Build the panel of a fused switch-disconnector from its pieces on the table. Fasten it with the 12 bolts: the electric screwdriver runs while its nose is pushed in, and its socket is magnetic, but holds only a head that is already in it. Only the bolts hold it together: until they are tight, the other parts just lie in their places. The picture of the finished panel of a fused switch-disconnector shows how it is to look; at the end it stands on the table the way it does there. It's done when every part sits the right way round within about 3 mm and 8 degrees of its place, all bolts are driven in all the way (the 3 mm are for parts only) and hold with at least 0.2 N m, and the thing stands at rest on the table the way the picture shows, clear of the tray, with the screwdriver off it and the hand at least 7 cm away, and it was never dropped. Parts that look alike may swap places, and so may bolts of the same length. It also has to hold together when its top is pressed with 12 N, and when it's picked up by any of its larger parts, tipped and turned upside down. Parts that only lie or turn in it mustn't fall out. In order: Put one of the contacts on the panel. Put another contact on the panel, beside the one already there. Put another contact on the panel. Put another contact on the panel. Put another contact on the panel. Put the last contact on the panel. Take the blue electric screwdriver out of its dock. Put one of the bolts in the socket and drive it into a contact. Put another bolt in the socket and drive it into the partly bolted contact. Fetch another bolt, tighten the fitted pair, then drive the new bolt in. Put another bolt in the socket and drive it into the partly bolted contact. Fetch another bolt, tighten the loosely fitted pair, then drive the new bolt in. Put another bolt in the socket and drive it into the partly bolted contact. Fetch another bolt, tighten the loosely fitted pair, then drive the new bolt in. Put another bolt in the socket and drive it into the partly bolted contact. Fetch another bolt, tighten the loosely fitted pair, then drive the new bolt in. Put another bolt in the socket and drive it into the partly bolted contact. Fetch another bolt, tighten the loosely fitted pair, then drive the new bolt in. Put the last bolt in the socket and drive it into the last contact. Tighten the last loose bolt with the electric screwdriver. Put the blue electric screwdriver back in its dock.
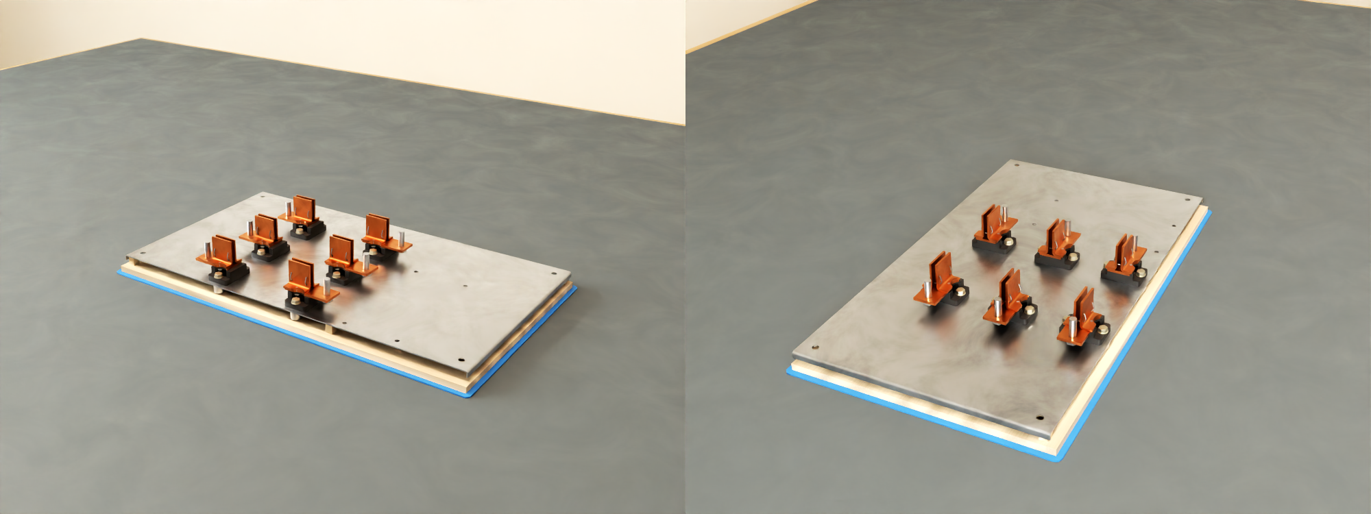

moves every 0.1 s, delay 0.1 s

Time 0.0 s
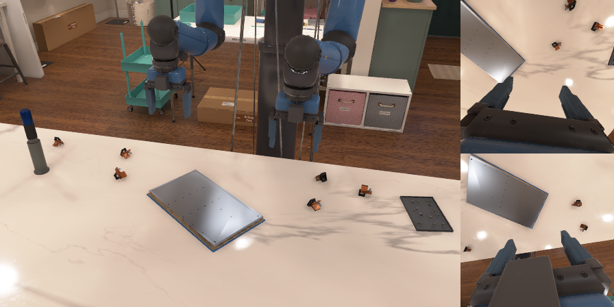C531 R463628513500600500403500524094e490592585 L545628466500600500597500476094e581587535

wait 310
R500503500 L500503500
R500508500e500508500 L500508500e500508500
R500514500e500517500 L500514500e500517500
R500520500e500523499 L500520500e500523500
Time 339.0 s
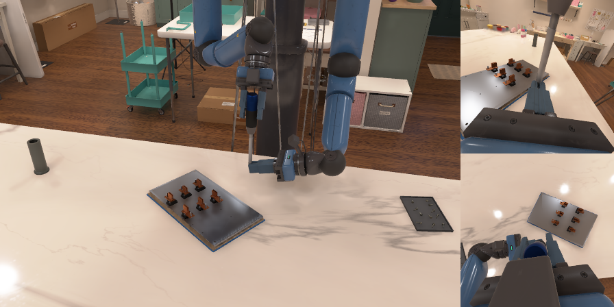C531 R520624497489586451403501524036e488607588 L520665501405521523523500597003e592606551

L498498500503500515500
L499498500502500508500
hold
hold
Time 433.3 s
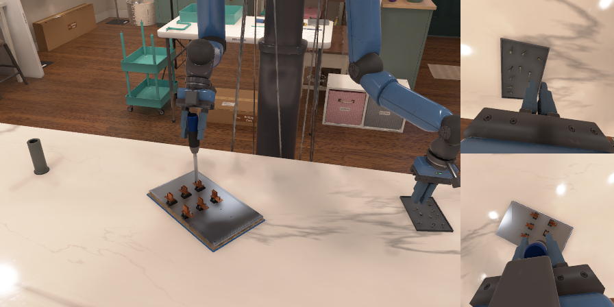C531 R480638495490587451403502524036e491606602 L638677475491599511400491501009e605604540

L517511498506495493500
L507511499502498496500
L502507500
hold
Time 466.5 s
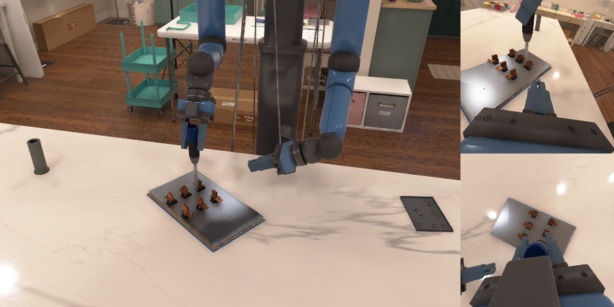C531 R480647495490587451403502524036e491605603 L520665501411541521523500597003e594607558

R499495500
R500494500
R500494500
hold
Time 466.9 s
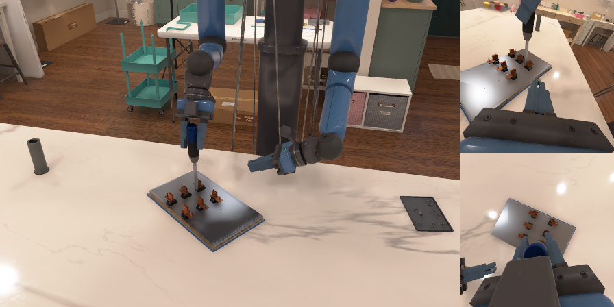C531 R479645494490587451403502524036e491605602 L520665501411541521523500597003e594607558

hold
hold
hold
hold
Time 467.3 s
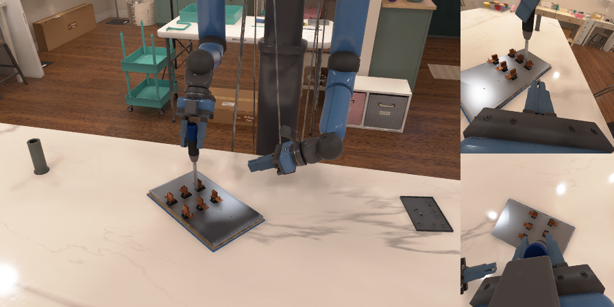C531 R479645495490587451403502524036e491605602 L520665501411541521523500597003e594607558

hold
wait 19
R501496501
R501488501
R502482502
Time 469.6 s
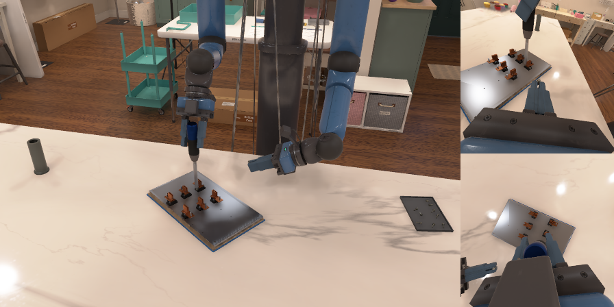C531 R479645495490587451403502524036e491605603 L520665501411541521523500597003e594607558

R506481505
R509486508
R511498509
R510508508
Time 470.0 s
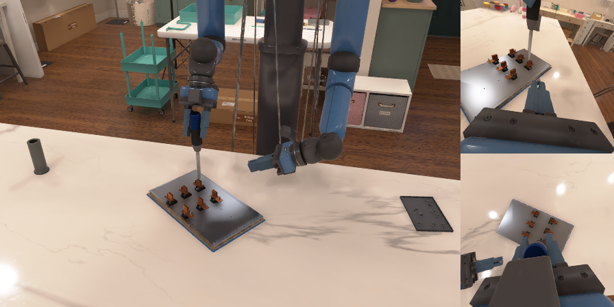C531 R482638497489587451403502524036e490605603 L520665501411541521523500597003e594607558

R505513505
R501512502
R500506500
hold
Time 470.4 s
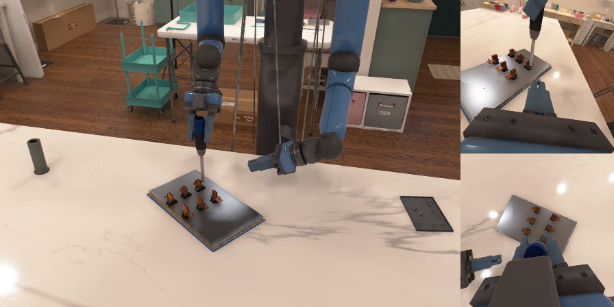C531 R484643499490587451403502524036e490605607 L520665501411541521523500597003e594607558

hold
hold
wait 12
R500501500
R500503500
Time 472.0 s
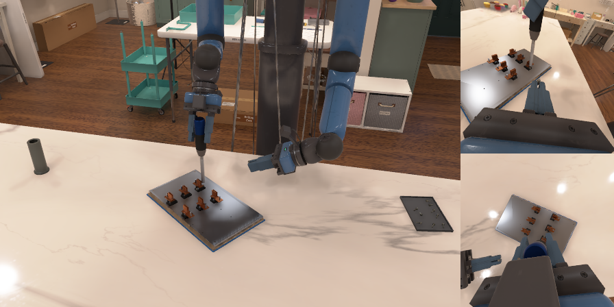C531 R484643499490587451403502524036e490605607 L520665501411541521523500597003e594607558

R500503500
R501502500
R501502500
R500501501
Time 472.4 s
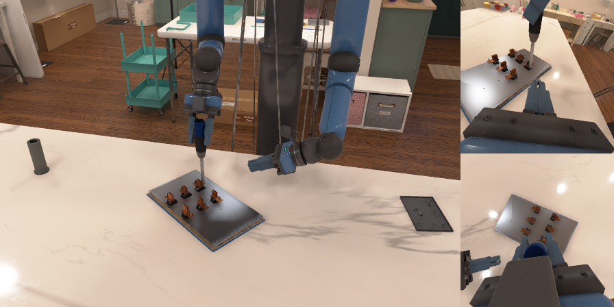C531 R484644499490587451403502524036e490605607 L520665501411541521523500597003e594607558

R500501501
hold
hold
R501499500
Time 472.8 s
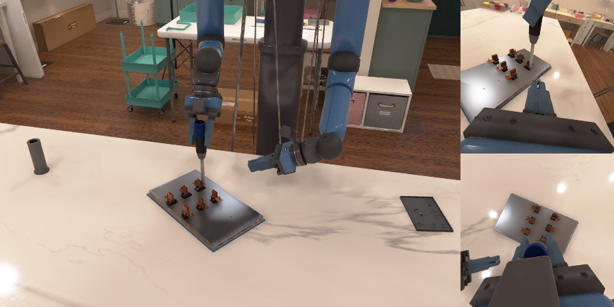C531 R484645499490587451403502524036e490604607 L520665501411541521523500597003e594607558

hold
R499499501
hold
R499500501
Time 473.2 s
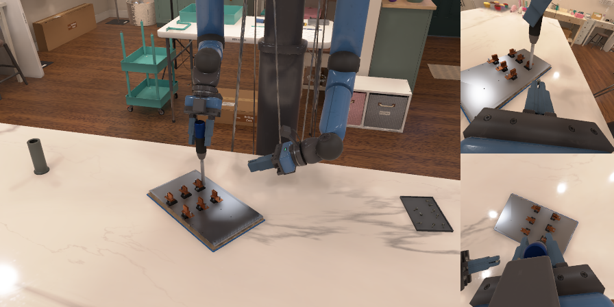C531 R484645499490587451403502524036e490604607 L520665501411541521523500597003e594607558

hold
R501499500
R501499499
R501499499
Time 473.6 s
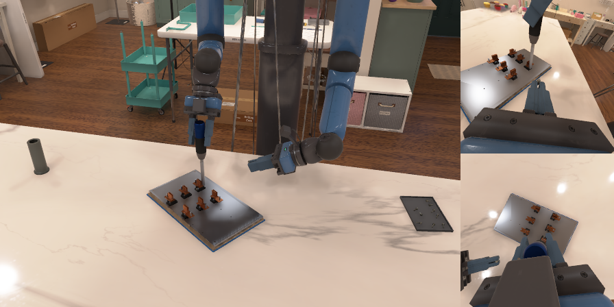C531 R484646499490587451403502524036e490604607 L520665501411541521523500597003e594607558

hold
R501499501
R500499502
R500499502
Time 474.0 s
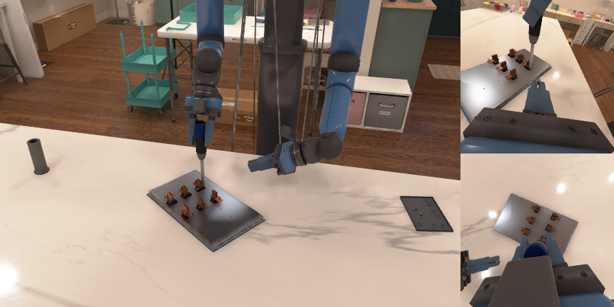C531 R484646499489587451403501524036e489604607 L520665501411541521523500597003e594607558

hold
R500500500
hold
hold
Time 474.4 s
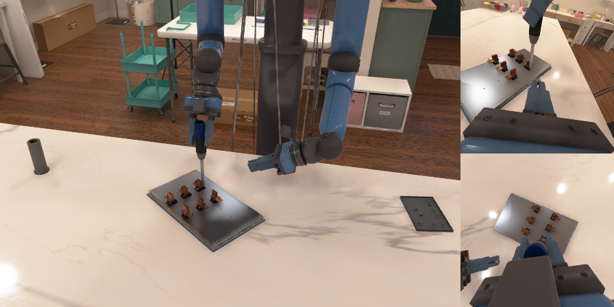C531 R484646499490586451403502524036e490604607 L520665501411541521523500597003e594607558

R500499500
hold
hold
hold
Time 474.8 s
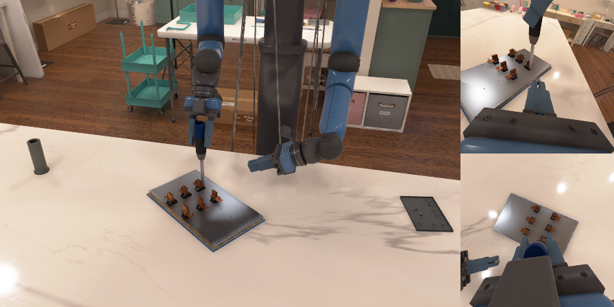C531 R484646499490587451403502524036e490604607 L520665501411541521523500597003e594607558

hold
hold
hold
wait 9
R500500500
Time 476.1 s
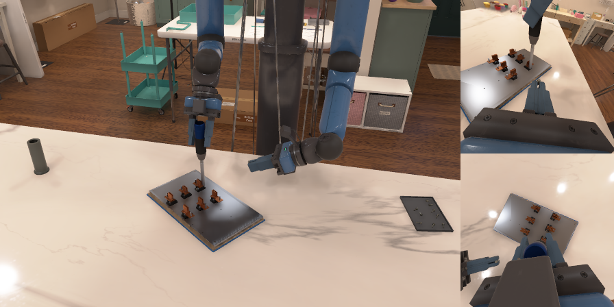C531 R484646499490587451403502524036e490604607 L520665501411541521523500597003e594607558

R500501501
R500503501
R500505501
R500507500
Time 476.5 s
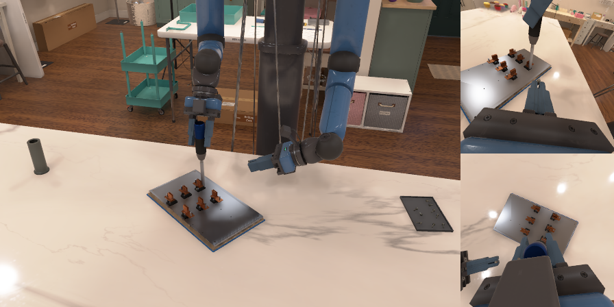C531 R484646499490586451403502524036e490604607 L520665501411541521523500597003e594607558

R500507501
R500506501
hold
hold
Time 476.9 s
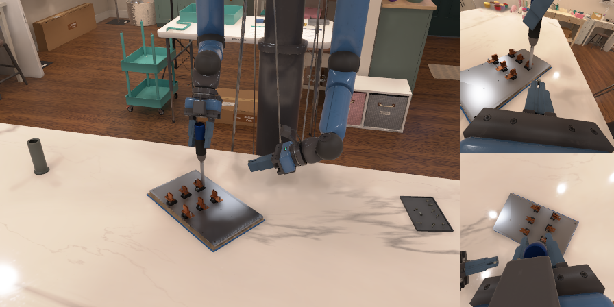C531 R484647499490586451403502524036e490604607 L520665501411541521523500597003e594607558

hold
hold
hold
hold
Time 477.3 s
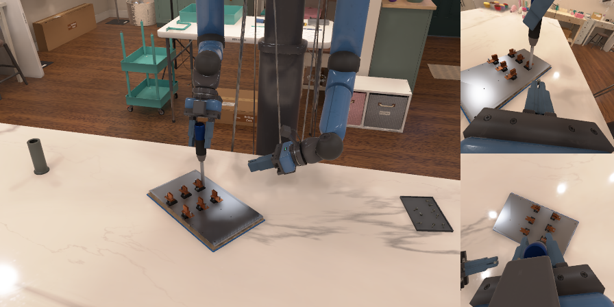C531 R484647499489586451403502524036e490604607 L520665501411541521523500597003e594607558

hold
hold
hold
hold
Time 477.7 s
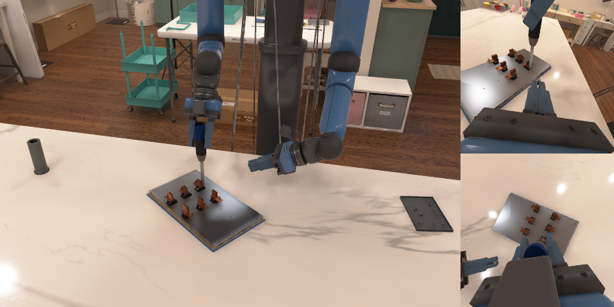C531 R484647499489586451403502524036e490604607 L520665501411541521523500597003e594607558

hold
hold
hold
hold
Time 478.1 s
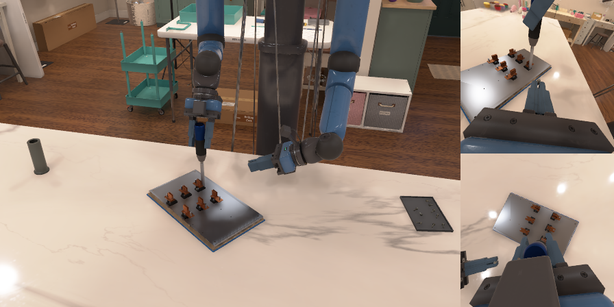C531 R484647499490586451403502524036e490604607 L520665501411541521523500597003e594607558

hold
hold
hold
hold
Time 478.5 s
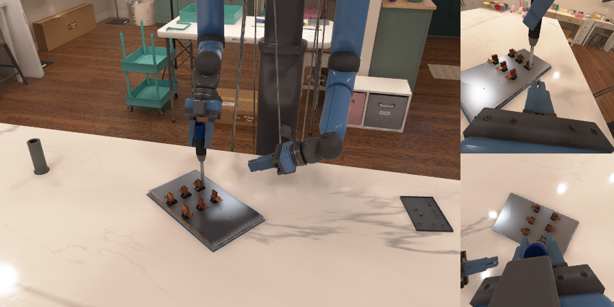C531 R484647499490586451403502524035e490604607 L520665501411541521523500597003e594607558

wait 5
R500503500
R500501500
R500500500
R500500500
R500500500
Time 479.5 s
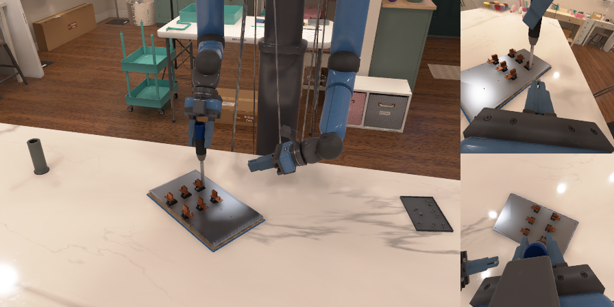C531 R484647499490586451403502524035e490604607 L520665501411541521523500597003e594607558

hold
hold
hold
hold
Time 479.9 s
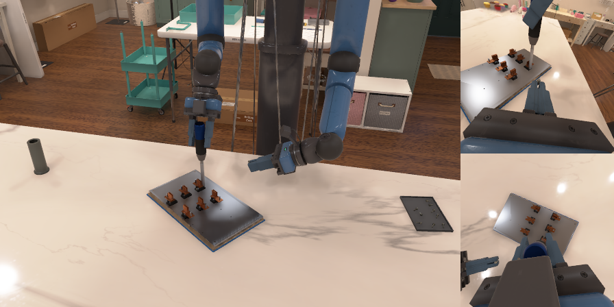C531 R484647499490587451403502524035e490605607 L520665501411541521523500597003e594607558

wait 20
R500499499
R500497499
R500495500
R501493500
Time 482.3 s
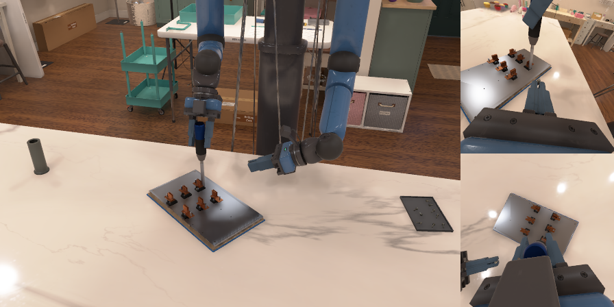C531 R484647498490587451403502524035e490605607 L520665501411541521523500597003e594607558

hold
hold
hold
hold
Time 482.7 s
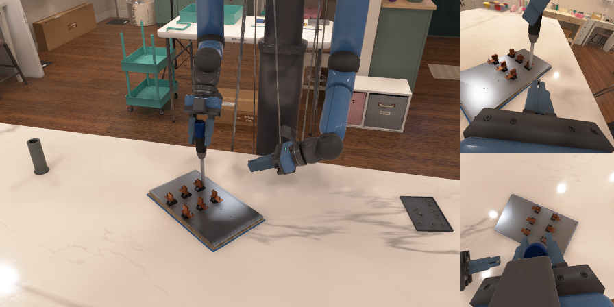C531 R484645498490587451403502524035e490605607 L520665501411541521523500597003e594607558

hold
hold
R500499501
hold
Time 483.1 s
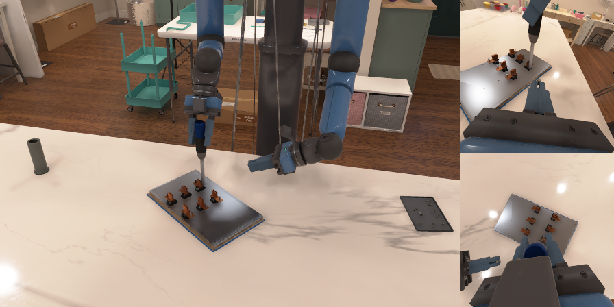C531 R484645498490587451403502524035e490605607 L520665501411541521523500597003e594607558

hold
hold
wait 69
R500492500
R500482500
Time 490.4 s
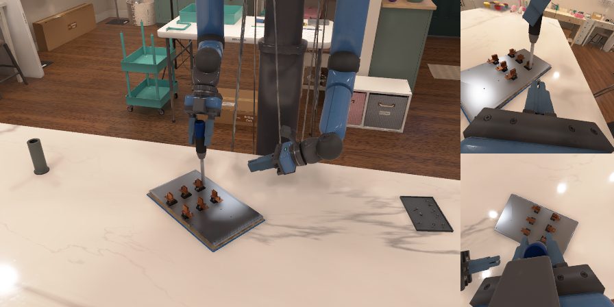C531 R484645498490587451403502524035e490605607 L520665501411541521523500597003e594607558

R505474500
R513468500
R525467500
R537469499
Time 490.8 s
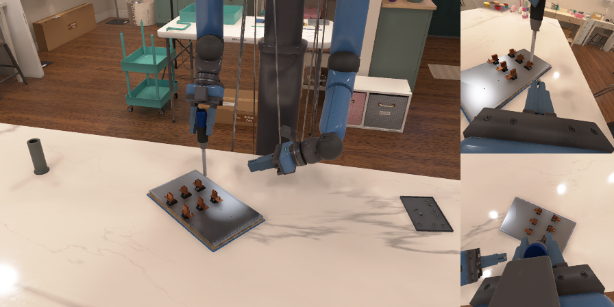C531 R487635498490587451403502524035e489605604 L520665501411541521523500597003e594607558

R544469498
R546469499
R543474499
R538481499
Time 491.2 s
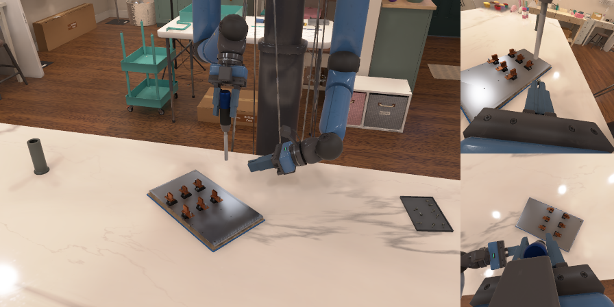C531 R504621498489586451403501524035e487607594 L520665501411541521523500597003e594607558

R529489499
R521497500
R511501500
R504500500
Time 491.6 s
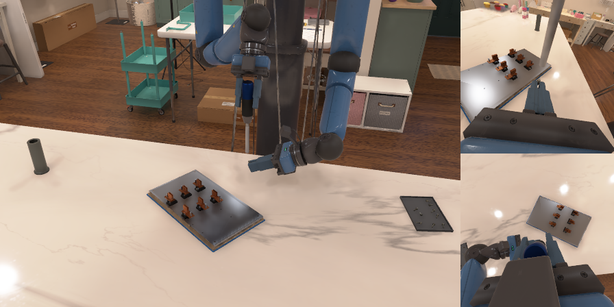C531 R518616498489587451403502524035e490607586 L520665501411541521523500597003e594607558

hold
hold
hold
hold
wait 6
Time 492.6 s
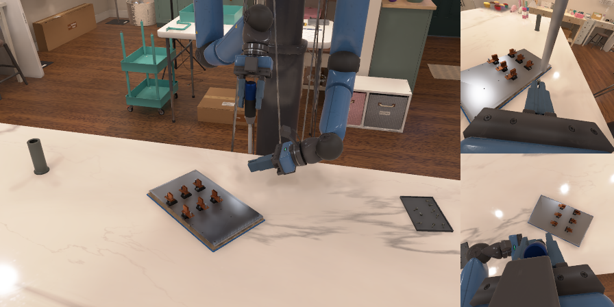C531 R519616497490587451403502524035e490607585 L520665501411541521523500597003e594607558

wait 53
R500504500
R499511500
R499513500
R499510500
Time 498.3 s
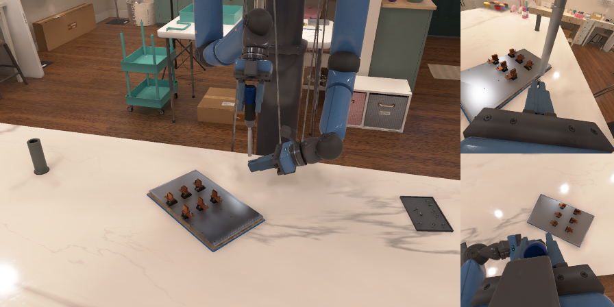C531 R518620497489587451403502524035e489607587 L520665501411541521523500597003e594607558

R500507500
R500505501 L500499500
R500504501
R500503501
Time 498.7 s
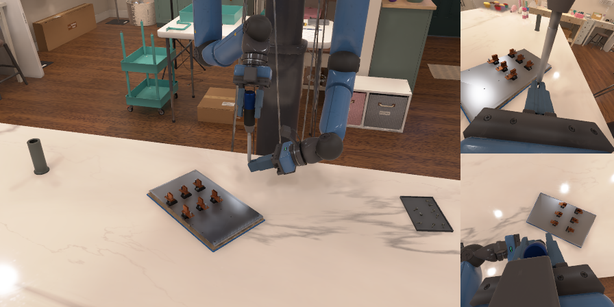C531 R518623497490587451403502524035e488607588 L520665501411541521523500597003e594607558

R500502501 L499499500501500505500
R500501501 L499499500503500512500
L498498500504500517500
R501501500 L498498501505500518500
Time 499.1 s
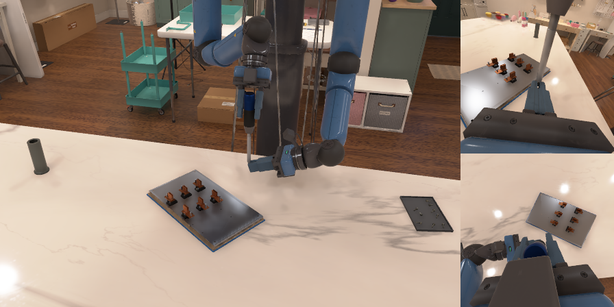C531 R518624498489586451403502524035e488607589 L520665501407530522523500597003e593607556

L497498501505500518500
L497498501504500518500
R500499500 L498498500503500513500
R499498500 L500498500501500506500
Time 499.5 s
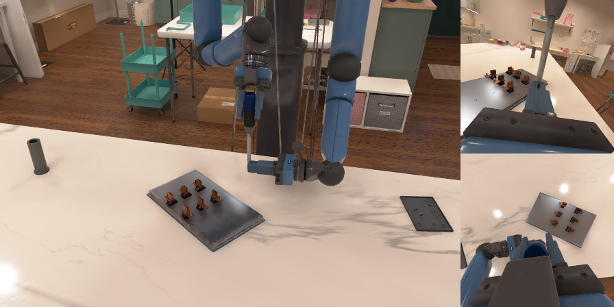C531 R518624497489587451403501524035e488607589 L519665502403503523523500597003e590605543

R499497500 L500499500
hold
R499499501
R499501501
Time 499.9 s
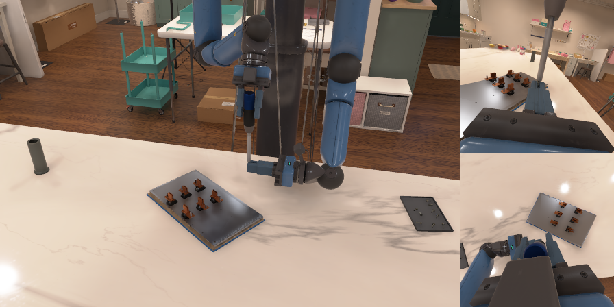C531 R518623497490587451403502524035e488607589 L519664501403500523523500597003e589604539

R500502500
R500504500
R500504501
R500505501
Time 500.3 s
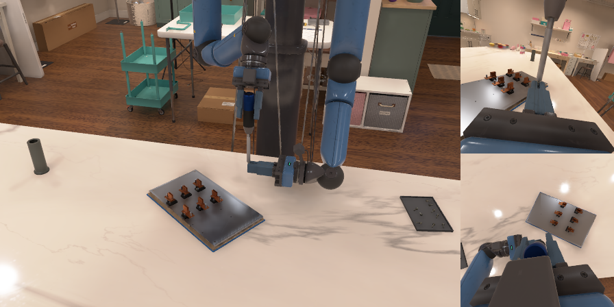C531 R518624497490587451403502524035e488607589 L519665502403501523523500597003e589604539

R500505500
hold
R500504500
R500503501
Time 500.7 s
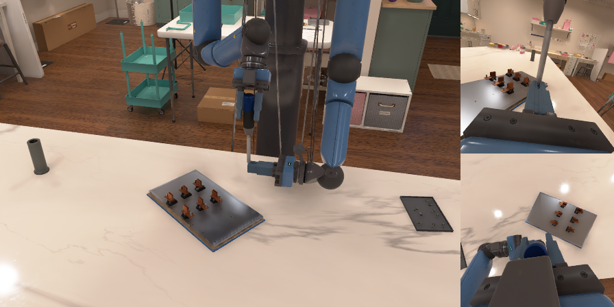C531 R518625497490586451403502524035e488607590 L519665502403501523523500597003e589604539

hold
L500498500500500501509
R500502501
R500500501
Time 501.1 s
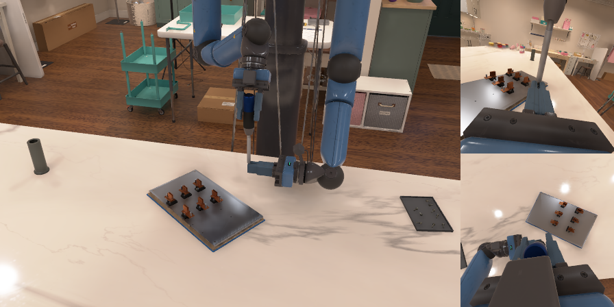C531 R518625498490586451403502523035e487607590 L519665502403501523523500597003e589604539

R500499500500500500500 L500500500500500500500
hold
hold
hold
hold
